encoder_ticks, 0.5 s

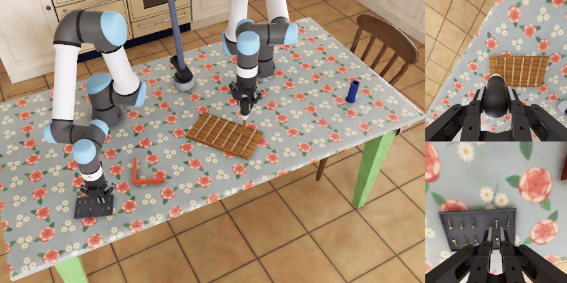R joints -33 16 120 136 90 -10, 546 -572 806, 0 0 -100, 38 93 0, 10. L joints 25 14 82 97 91 -27, 545 54 1054, 1 0 -100, -79 -62 -1, 36. Camera 1603 -564 2151, -62 28 -73, 42 91 -1
1678,2235,3411,3594,3070,1930,10,2327,2207,2984,3147,3078,1738,36

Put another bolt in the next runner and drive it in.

1680,2240,3413,3602,3072,1932,10,2327,2206,2983,3146,3078,1738,26
